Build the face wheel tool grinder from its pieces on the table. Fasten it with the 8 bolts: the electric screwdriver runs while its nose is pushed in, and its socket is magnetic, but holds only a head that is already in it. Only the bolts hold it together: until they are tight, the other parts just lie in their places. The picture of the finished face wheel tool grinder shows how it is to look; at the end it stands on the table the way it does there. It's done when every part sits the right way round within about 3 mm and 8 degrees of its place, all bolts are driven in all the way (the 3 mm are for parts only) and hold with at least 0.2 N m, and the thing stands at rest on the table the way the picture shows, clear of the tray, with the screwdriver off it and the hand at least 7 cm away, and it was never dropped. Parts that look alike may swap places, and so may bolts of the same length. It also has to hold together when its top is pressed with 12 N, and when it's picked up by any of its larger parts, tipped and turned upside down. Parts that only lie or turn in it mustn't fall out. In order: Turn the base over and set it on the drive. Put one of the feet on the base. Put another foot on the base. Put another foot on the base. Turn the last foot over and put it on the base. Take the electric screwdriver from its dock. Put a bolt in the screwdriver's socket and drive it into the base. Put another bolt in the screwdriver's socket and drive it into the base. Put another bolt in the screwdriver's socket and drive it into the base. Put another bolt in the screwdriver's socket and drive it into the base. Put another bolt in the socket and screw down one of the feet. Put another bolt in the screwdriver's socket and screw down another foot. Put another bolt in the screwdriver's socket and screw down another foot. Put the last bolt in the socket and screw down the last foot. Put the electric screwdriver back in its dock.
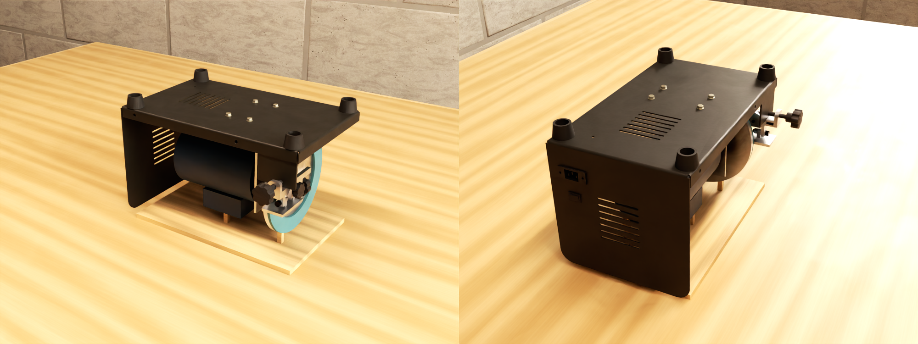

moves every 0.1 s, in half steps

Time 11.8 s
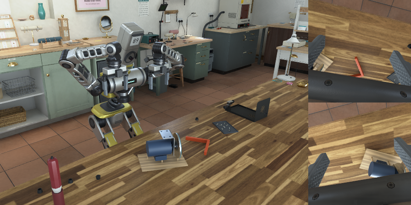C522 R453617572501600501575499566110e389582601 L507625617500600500575500566110e538602674

hold
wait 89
R500502500e497492498 L500502500
hold
Re492482494 Le512488501
Re490478493
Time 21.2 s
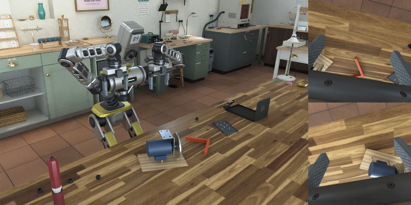C522 R453617572501600501575499566110e388580601 L507625617500600500575500566110e539601674

Re490474490 Le514482500
Re491476492 Le514484500
Re491472492 Le513482502
Re491470492 Le513480502
Re492470490 Le513480502
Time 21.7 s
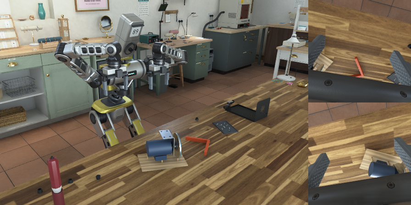C522 R453617572501600501575499566110e386572599 L507625617500600500575500566110e543596674

Re492470490 Le513480502
Re492470490 Le512480501
Re494470491 Le512480501
Re496472492 Le509480501
Re497474493
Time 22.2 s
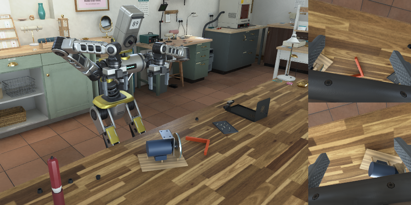C522 R453617573501600501575499566110e384564596 L507625617500600500575500566110e546590675

Re497476493
R500498500 L500498500
Re499484494 Le504490501
hold
hold
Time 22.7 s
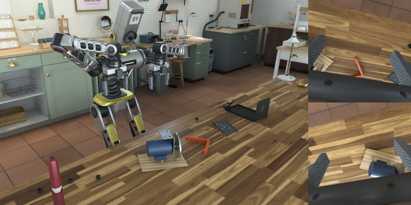C522 R453617573501600501575499566110e384559595 L507625617500600500575500566110e547587675

hold
hold
hold
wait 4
R502500501 B502500504
R512500501500498500500 L507500507500498500500 B506500517
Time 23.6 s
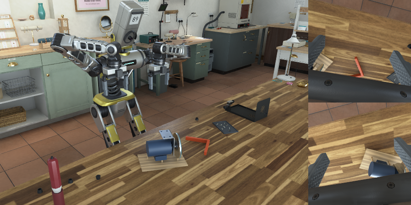C522 R453617572501600501575499567110e385560594 L508625617500600500574500567110e547587675

R532500503500492500500 L520500516500492500500 B512500534
R552500506500488500500 L534500528500488500500 B518501550
R558500511500486500500 L536500532500486500500 B523501561
R548500511500488500500 L527500531500488500500 B524502566
R530500509500492500500 L515500520502492501500 B523501564
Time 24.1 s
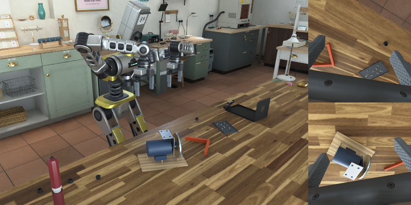C522 R493617573501600501553499585110e421557580 L533625631500600500553500585110e560588696

R509498504500498500500 L503500507500498500500 B520501556
R486498495500504500500 L492500490500504500500 B516501542
R467500485500508500500 L485500475500508500500 B510501525
R451500479499512497500 L479498464500512500500 B506500507
R440500471499516497500 L471498454500516500500 B511499488
